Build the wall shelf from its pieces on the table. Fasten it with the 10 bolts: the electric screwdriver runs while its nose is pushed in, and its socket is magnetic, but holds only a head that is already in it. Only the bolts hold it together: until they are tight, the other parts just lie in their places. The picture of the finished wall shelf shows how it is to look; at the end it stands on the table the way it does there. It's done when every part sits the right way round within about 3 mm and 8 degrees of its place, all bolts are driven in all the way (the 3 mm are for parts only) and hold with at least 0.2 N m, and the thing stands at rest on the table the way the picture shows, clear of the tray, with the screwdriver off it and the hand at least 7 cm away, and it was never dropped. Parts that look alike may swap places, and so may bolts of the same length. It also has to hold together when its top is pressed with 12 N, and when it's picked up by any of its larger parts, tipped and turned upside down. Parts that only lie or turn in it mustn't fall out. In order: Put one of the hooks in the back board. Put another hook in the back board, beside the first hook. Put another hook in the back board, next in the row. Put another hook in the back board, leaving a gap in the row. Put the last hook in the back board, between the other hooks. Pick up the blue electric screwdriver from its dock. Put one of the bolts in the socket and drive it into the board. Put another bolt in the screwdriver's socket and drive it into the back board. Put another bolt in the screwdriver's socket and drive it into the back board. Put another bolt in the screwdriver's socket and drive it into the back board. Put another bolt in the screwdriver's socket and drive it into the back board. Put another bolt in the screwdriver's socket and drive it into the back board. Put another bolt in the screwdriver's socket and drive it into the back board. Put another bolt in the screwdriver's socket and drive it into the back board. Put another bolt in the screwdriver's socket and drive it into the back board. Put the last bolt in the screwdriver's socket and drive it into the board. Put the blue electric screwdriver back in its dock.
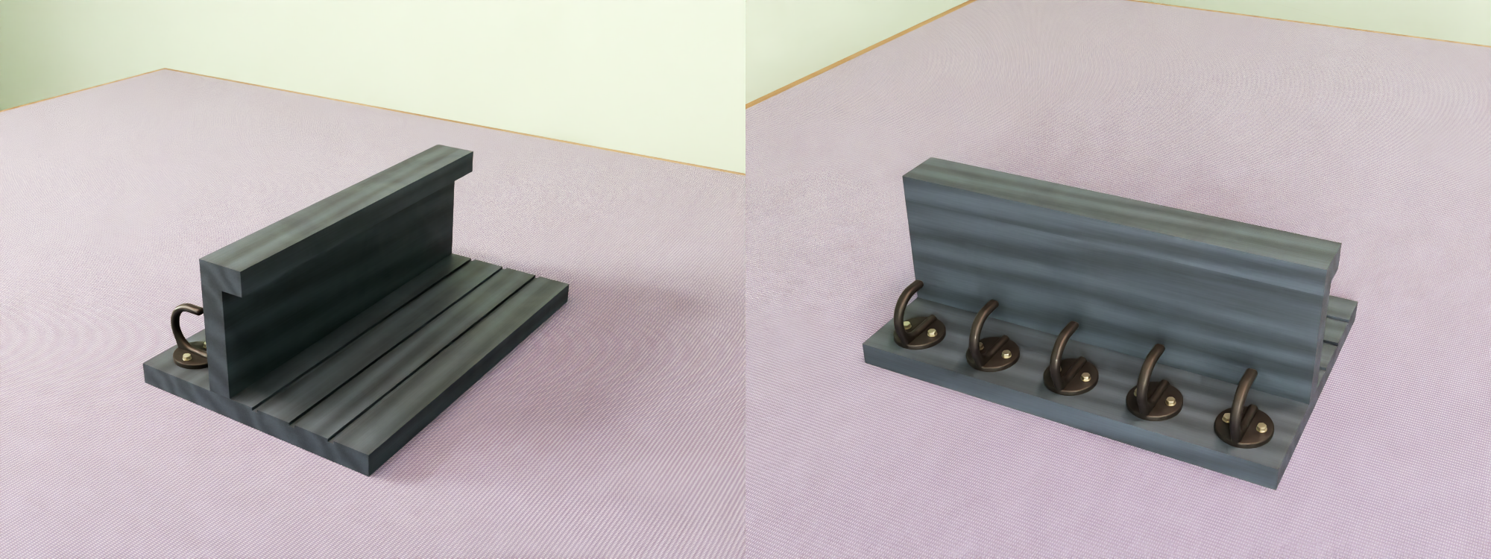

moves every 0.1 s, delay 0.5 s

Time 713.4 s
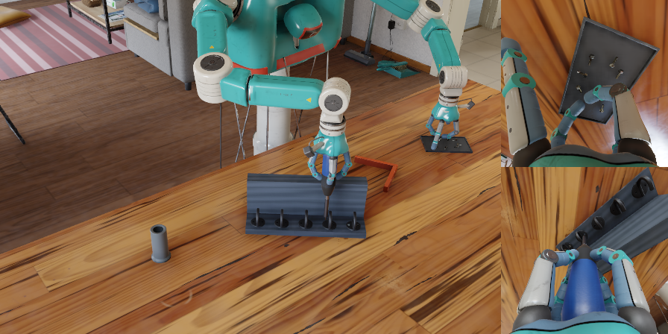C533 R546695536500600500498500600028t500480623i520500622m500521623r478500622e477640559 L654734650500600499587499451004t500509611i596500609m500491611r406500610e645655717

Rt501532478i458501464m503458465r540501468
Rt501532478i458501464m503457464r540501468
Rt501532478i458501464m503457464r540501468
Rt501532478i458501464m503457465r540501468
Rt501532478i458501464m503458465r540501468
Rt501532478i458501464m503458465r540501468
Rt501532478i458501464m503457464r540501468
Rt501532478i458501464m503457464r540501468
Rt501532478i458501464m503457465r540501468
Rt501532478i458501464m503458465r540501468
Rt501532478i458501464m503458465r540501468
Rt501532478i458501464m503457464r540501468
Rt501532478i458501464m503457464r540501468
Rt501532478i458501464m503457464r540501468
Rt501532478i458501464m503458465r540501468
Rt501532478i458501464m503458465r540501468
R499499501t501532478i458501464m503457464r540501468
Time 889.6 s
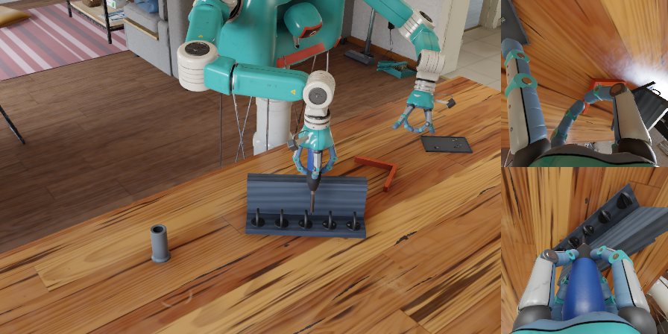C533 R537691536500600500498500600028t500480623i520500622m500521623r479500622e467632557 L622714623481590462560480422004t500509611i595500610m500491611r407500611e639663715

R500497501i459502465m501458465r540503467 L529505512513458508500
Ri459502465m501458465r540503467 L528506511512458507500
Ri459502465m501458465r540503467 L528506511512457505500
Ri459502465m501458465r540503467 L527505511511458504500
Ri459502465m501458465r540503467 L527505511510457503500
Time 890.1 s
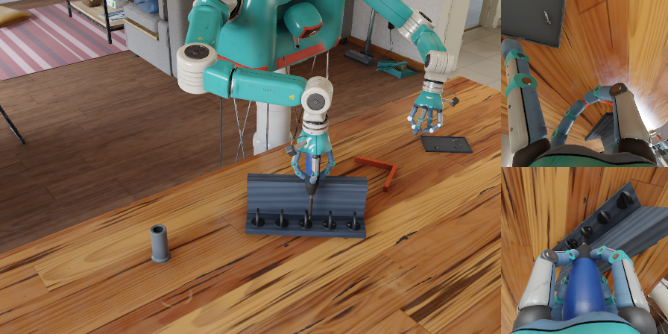C533 R536695537500600500498500600028t500480623i520500622m500521623r479500622e467634558 L632716627485594469590500455004t500509611i595500610m500491611r408500612e639664716

Ri459502465m501458465r540503467 L527505512510457502500
Ri459502465m501458465r540503467 L527504512509456501500
Ri459502465m501458465r540503467 L526503512509457500500
Ri459502465m501458465r540503467 L525504512508460499500
Ri459502465m501458465r540503467 L523507510506466498500
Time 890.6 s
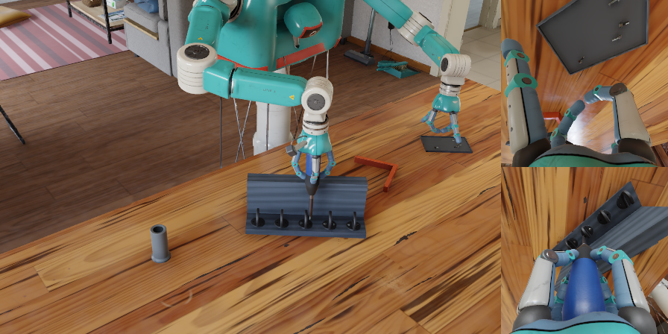C533 R536695537500600500498500600028t500480623i520500622m500521623r479500622e467634558 L648721634493598483592513536004t500509611i595500610m500491611r408500612e638664714

Ri459502465m501458465r540503467 L518514508504478498500
Ri459502465m501458465r540503467 L512519506502489499500
Ri459502465m501458465r540503467 L508519505
Ri459502465m501458465r540503467 L504515503
Ri459502465m501458465r540503467 L501507501
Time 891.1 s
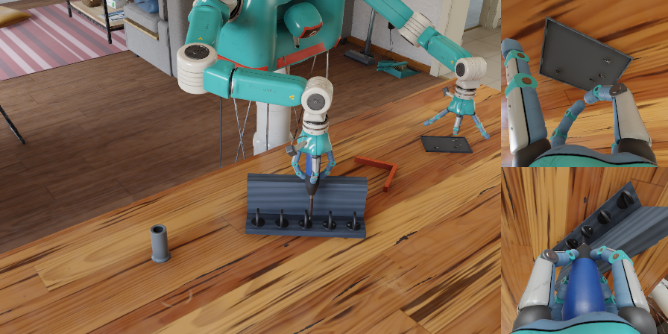C533 R536695537500600500498500600028t500480623i520500622m500521623r479500622e467634558 L663724640499600497537503593004t500509611i595500610m500491611r408500612e638663709

Ri459502465m501458465r540503467
Ri459502465m501458465r540503467
Ri459502465m501458465r540503467
Ri459502465m501458465r540503467
Ri459502465m501458465r540503467
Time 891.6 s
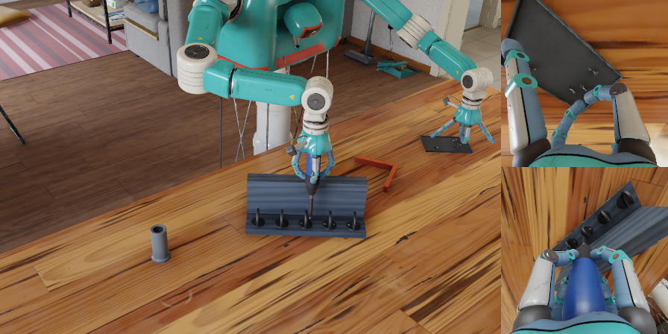C533 R536695537500600500498500600028t500480623i520500622m500521623r479500622e467634558 L670734643501600501516499599004t500509611i595500610m500491611r408500612e636664705

Ri459502465m501458465r540503467
Ri459502465m501458465r540503467
Ri459502465m501458465r540503467
Ri459502465m501458465r540503467
Ri459502465m501458465r540503467
Ri459502465m501458465r540503467
Ri459502465m501458465r540503467
Ri459502465m501458465r540503467
Ri459502465m501458465r540503467
Ri459502465m501458465r540503467
Ri459502465m501458465r540503467
Ri459502465m501458465r540503467
Ri459502465m501458465r540503467
Ri459502465m501458465r540503467
Ri459502465m501458465r540503467
Ri459502465m501458465r540503467
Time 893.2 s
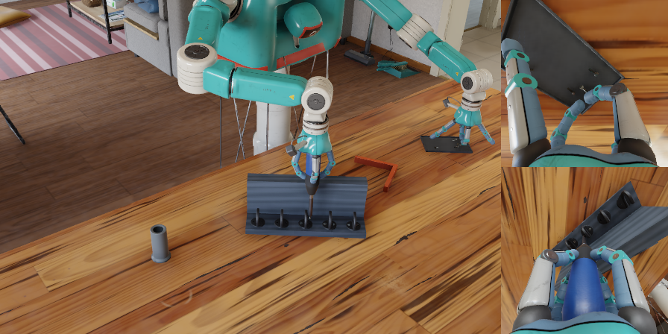C533 R536695537500600500498500600028t500480623i520500622m500521623r479500622e467634558 L670734643501600501516499599004t500509611i595500610m500491611r408500612e635664705

Ri459502465m501458465r540503467
Ri459502465m501458465r540503467
Ri459502465m501458465r540503467
Ri459502465m501458465r540503467
Ri459502465m501458465r540503467
Ri459502465m501458465r540503467
Ri459502465m501458465r540503467
Ri459502465m501458465r540503467
Ri459502465m501458465r540503467
Ri459502465m501458465r540503467
Ri459502465m501458465r540503467
Ri459502465m501458465r540503467
Ri459502465m501458465r540503467
Ri459502465m501458465r540503467
Ri459502465m501458465r540503467
Ri459502465m501458465r540503467
Ri459502465m501458465r540503467
Ri459502465m501458465r540503467
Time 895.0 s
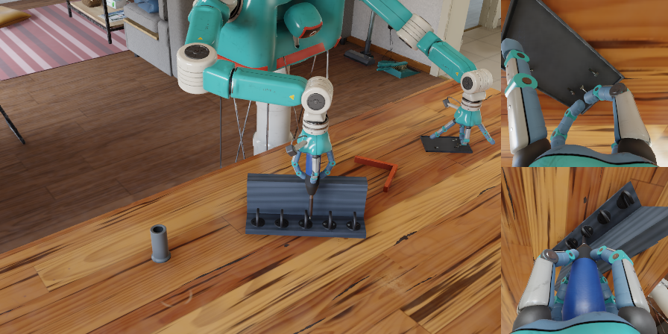C533 R536695537500600500498500600028t500480623i520500622m500521623r479500622e467634558 L670734643501600501516499599004t500509611i595500610m500491611r408500612e635664705

Ri459502465m501458465r540503467
Ri459502465m501458465r540503467
Ri459502465m501458465r540503467
Ri459502465m501458465r540503467
Ri459502465m501458465r540503467
Ri459502465m501458465r540503467
Ri459502465m501458465r540503467
Ri459502465m501458465r540503467
Ri459502465m501458465r540503467
Ri459502465m501458465r540503467
Ri459502465m501458465r540503467
Ri459502465m501458465r540503467
Ri459502465m501458465r540503467
Ri459502465m501458465r540503467
Ri459502465m501458465r540503467
Ri459502465m501458465r540503467
Ri459502465m501458465r540503467
Ri459502465m501458465r540503467
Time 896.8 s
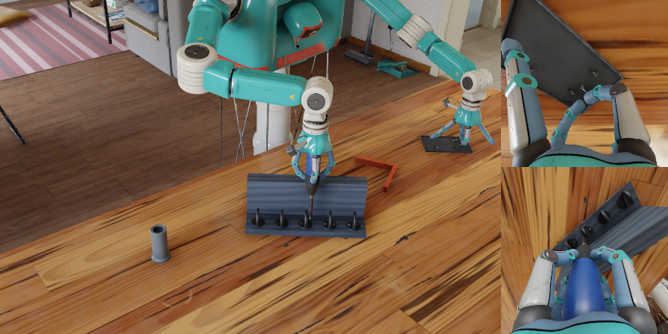C533 R536695537500600500498500600028t500480623i520500622m500521623r479500622e467634558 L670734643501600501516499599004t500509611i595500610m500491611r408500612e635664705

Ri459502465m501458465r540503467
Ri459502465m501458465r540503467
Ri459502465m501458465r540503467
Ri459502465m501458465r540503467
Ri459502465m501458465r540503467
Ri459502465m501458465r540503467
Ri459502465m501458465r540503467
Ri459502465m501458465r540503467
Ri459502465m501458465r540503467
Ri459502465m501458465r540503467
Ri459502465m501458465r540503467
Ri459502465m501458465r540503467
Ri459502465m501458465r540503467
Ri459502465m501458465r540503467
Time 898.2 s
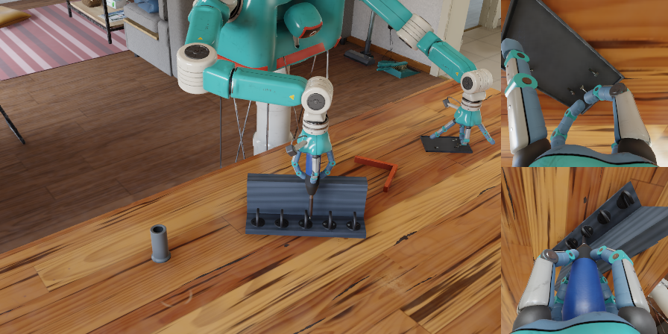C533 R536695537500600500498500600028t500480623i520500622m500521623r479500622e467634558 L670734643501600501516499599004t500509611i595500610m500491611r408500612e635664705

Ri459502465m501458465r540503467
Ri459502465m501458465r540503467
Ri459502465m501458465r540503467
Ri459502465m501458465r540503467
Ri459502465m501458465r540503467
Ri459502465m501458465r540503467
Ri459502465m501458465r540503467
Ri459502465m501458465r540503467
Ri459502465m501458465r540503467
Ri459502465m501458465r540503467
Ri459502465m501458465r540503467
Ri459502465m501458465r540503467
Ri459502465m501458465r540503467
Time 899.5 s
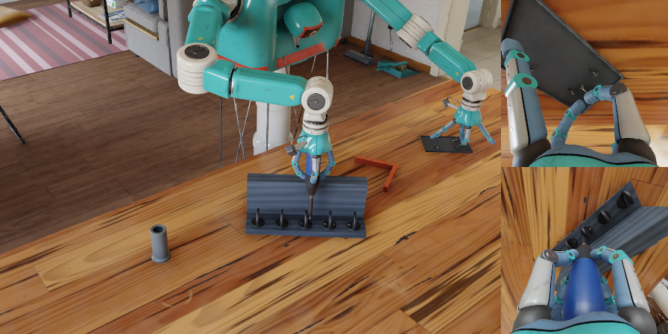C533 R536695537500600500498500600028t500480623i520500622m500521623r479500622e467634558 L670734643501600501516499599004t500509611i595500610m500491611r408500612e635664705

Ri459502465m501458465r540503467
Ri459502465m501458465r540503467
Ri459502465m501458465r540503467
Ri459502465m501458465r540503467
Ri459502465m501458465r540503467
Ri459502465m501458465r540503467
Ri459502465m501458465r540503467
Ri459502465m501458465r540503467
Ri459502465m501458465r540503467
Ri459502465m501458465r540503467
Ri459502465m501458465r540503467
Ri459502465m501458465r540503467
Ri459502465m501458465r540503467
Ri459502465m501458465r540503467
Ri459502465m501458465r540503467
Ri459502465m501458465r540503467
Ri459502465m501458465r540503467
Ri459502465m501458465r540503467
Ri459502465m501458465r540503467
R499499500i459502465m501458465r540503467
R499501500i459502465m501458465r540503467
R499501500i459502465m501458465r540503467
R499500501i459502465m501458465r540503467
R499500501i459502465m501458465r540503467
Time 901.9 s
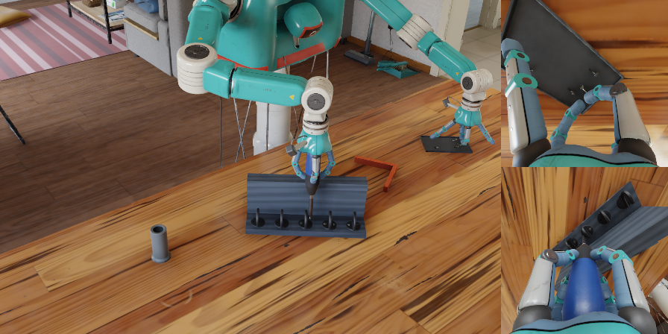C533 R536695537500600500498500600028t500480623i520500622m500521623r479500622e467634558 L670734643501600501516499599004t500509611i595500610m500491611r408500612e635664705

R499500501i459502465m501458465r540503467
R500499501i459502465m501458465r540503467
R500498501i459502465m501458465r540503467
Ri459502465m501458465r540503467
Ri459502465m501458465r540503467
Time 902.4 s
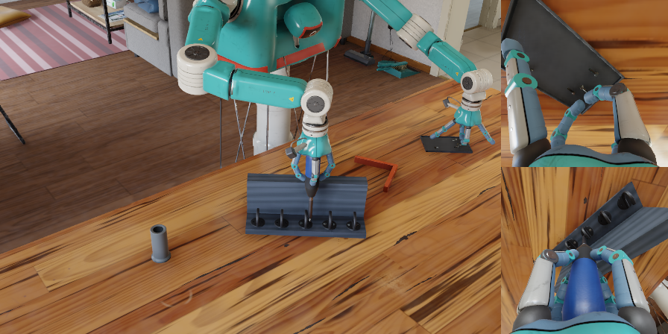C533 R536696537500600500498500600028t500480623i520500622m500521623r479500622e467634558 L670734643501600501516499599004t500509611i595500610m500491611r408500612e635664705

Ri459502465m501458465r540503467
Ri459502465m501458465r540503467
Ri459502465m501458465r540503467
Ri459502465m501458465r540503467
Ri459502465m501458465r540503467
Ri459502465m501458465r540503467
Ri459502465m501458465r540503467
Ri459502465m501458465r540503467
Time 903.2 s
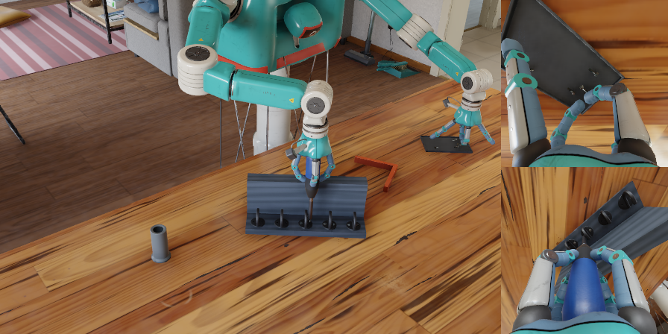C533 R536697537500600500498500600028t500480623i520500622m500521623r479500622e467635558 L670734643501600501516499599004t500509611i595500610m500491611r408500612e635664705

Ri459502465m501458465r540503467
Ri459502465m501458465r540503467
Ri459502465m501458465r540503467
Ri459502465m501458465r540503467
Ri459502465m501458466r540503468
Ri459502465m501458466r540503468
Ri459502465m501458465r540503467
Ri459502465m501458465r540503467
Ri459502465m501458465r540503467
Ri459502465m501458466r540503468
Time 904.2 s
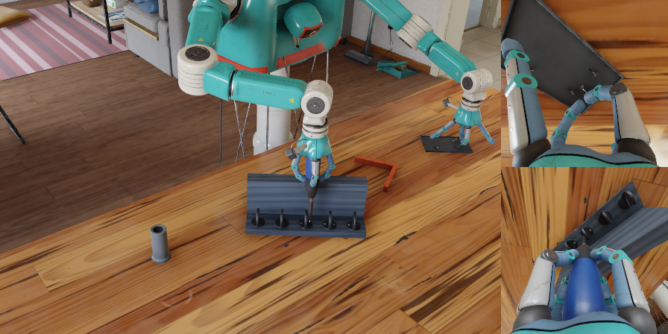C533 R536697537500600500498500600028t500480623i520500622m500521623r479500622e467635558 L670734643501600501516499599004t500509611i595500610m500491611r408500612e635664705

Ri459502465m501458466r540503468
Ri459502465m501458465r540503467
Ri459502465m501458465r540503467
Ri459502465m501458465r540503467
Ri459502465m501458466r540503468
Ri459502465m501458466r540503468
R499498501i459502465m501458465r540503467
R499499501i459502465m501458465r540503467
R499500501i459502465m501458465r540503467
R499501501i459502465m501458466r540503468
R499501501i459502465m501458466r540503468
R499501501i459502465m501458465r540503467
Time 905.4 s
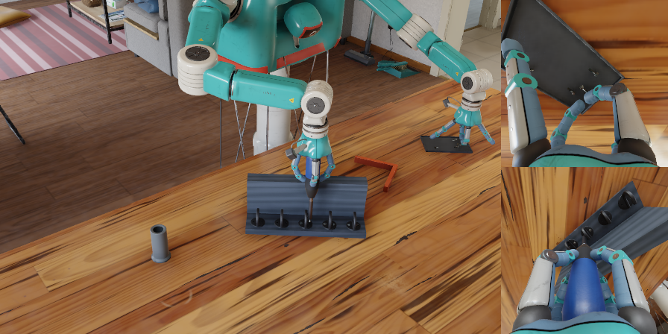C533 R536697537500600500498500600028t500480623i520500622m500521623r478500622e467635558 L670734643501600501516499599004t500509611i595500610m500491611r408500612e635664705

R499502501i459502465m501458465r540503467
R498504502i459502465m501458465r540503467
R498504501i459502465m501458465r540503467
R500497500i459502465m501458466r540503468
R500496500500500500500i459502465m501458466r540503468
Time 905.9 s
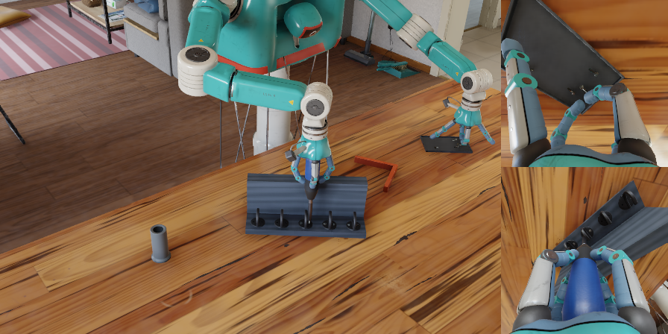C533 R536698537500600500498500600028t500480623i520500622m500521623r478500622e467636558 L670734643501600501516499599004t500509611i595500610m500491611r408500612e635664705

Ri459502465m501458466r540503468
Ri459502465m501458466r540503468
Ri459502465m501458466r540503468
Ri459502465m501458465r540503468
Ri459502465m501458465r540503468
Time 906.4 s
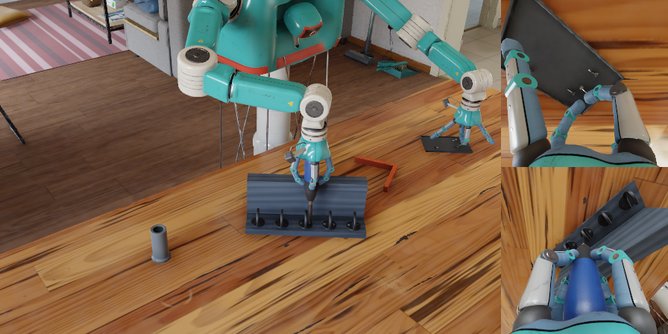C533 R535699537500600500498500600028t500480623i520500622m500521623r479500622e467636558 L670734643501600501516499599004t500509611i595500610m500491611r408500612e635664705

Ri459502465m501458466r540503468
R499497501i459502465m501458466r540503468
Ri459502465m501458466r540503468
R500499501i459502465m501458465r540503468
R500501501499500500500i459502465m501458465r540503468
R500502501i459502465m501458466r540503468
R499501501i459502465m501458466r540503468
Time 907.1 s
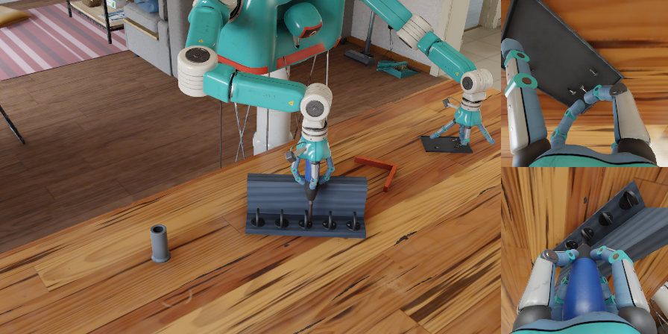C533 R536699537500600500498500600028t500480623i520500622m500521623r479500622e467636558 L670734643501600501516499599004t500509611i595500610m500491611r408500612e635664705

R499501501i459502465m501458466r540503468
R499502501i459502465m501458466r540503468
R499503500i459502465m501458466r540503468
R499503500i459502465m501458466r540503468
R499503501i459502465m501458466r540503468
R499503501i459502465m501458466r540503468
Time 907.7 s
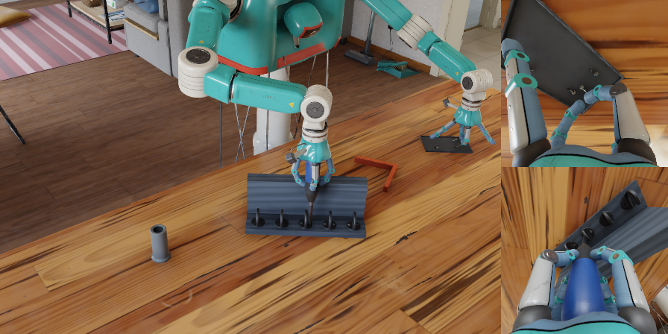C533 R536700537500600499498501600028t500480623i520500622m500521623r479500622e467636558 L670734643501600501516499599004t500509611i595500610m500491611r408500612e635664705

R498504501i459502465m501458466r540503468
R498504501i459502465m501458466r540503468
R499504501i459502465m501458466r540503468
Ri459502465m501458466r540503468
R499504501i459502466m501458466r540503468
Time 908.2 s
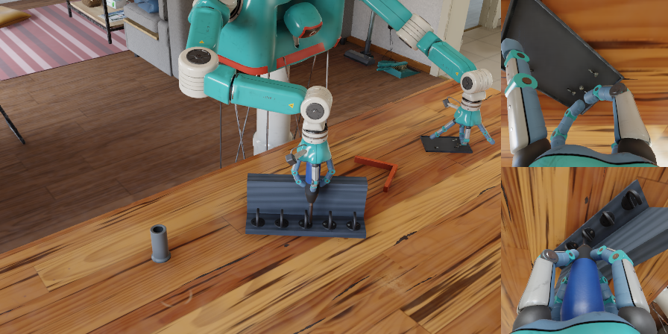C533 R536701537501600499498501600028t500480623i520500622m500521623r479500622e467637558 L670734643501600501516499599004t500509611i595500610m500491611r408500612e635664705

Ri459502466m501458466r540503468
Ri459502466m501458466r540503468
Ri459502466m501458466r540503468
Ri459502466m501458466r540503468
Ri459502466m501458466r540503468
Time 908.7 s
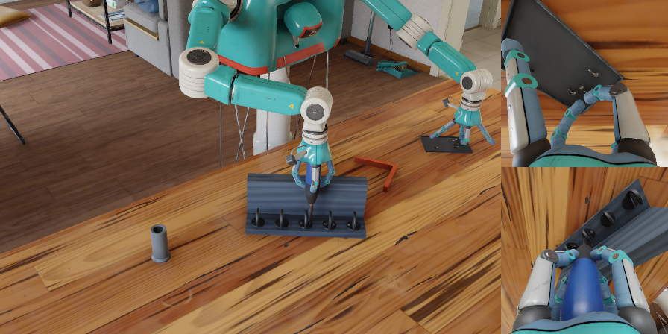C533 R536701536501600499498501600028t500480623i520500622m500521623r478500622e468637558 L670734643501600501516499599004t500509611i595500610m500491611r408500612e635664705

Ri459502466m501458466r540503468
Ri459502466m501458466r540503468
Ri459502466m501458466r540503468
Ri459502466m501458466r540503468
Ri459502466m501458466r540503468
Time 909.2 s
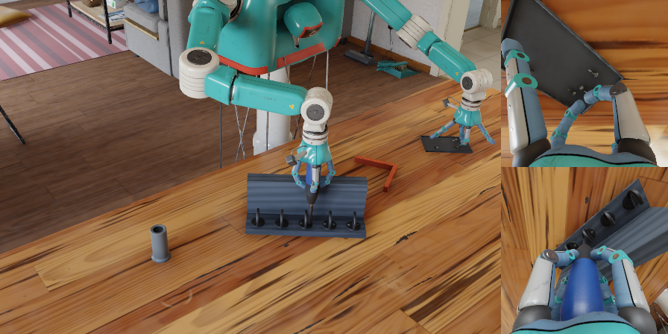C533 R536701536501600499498501600028t500480623i520500622m500521623r478500622e468637558 L670734643501600501516499599004t500509611i595500610m500491611r408500612e635664705

Ri459502466m501458466r540503468
Ri459502466m501458466r540503468
Ri459502466m501458466r540503468
Ri459502466m501458466r540503468
R499503501i459502466m501458466r540503468
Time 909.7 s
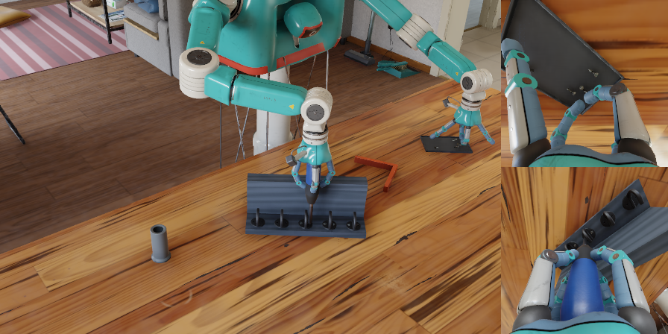C533 R536701536501600499498501600028t500480623i520500622m500521623r478500622e468637558 L670734643501600501516499599004t500509611i595500610m500491611r408500612e635664705

Ri459502466m501458466r540503468
Ri459502466m501458466r540503468
Ri459502466m501458466r540503468
Ri459502466m501458466r540503468
Ri459502466m501458466r540503468
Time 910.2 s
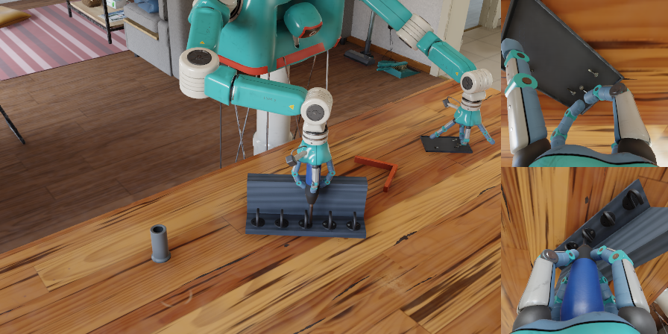C533 R536701536500600499498501600028t500480623i520500622m500521623r478500622e468637558 L670734643501600501516499599004t500509611i595500610m500491611r408500612e635664705

Ri459502466m501458466r540503468
Ri459502466m501458466r540503468
Ri459502466m501458466r540503468
Ri459502466m501458466r540503468
Ri459503466m501458466r540503468
